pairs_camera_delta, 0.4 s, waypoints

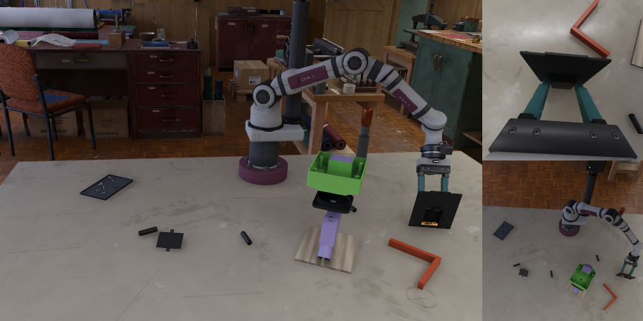R 531 132 1243, -8 99 -14, -99 -7 9, 47. Camera 674, 3 -91 -40

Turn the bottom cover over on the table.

position x=-1 y=+4 z=-2 rotation rx=-14.9 ry=-16.7 rz=-8.3 grip=-9
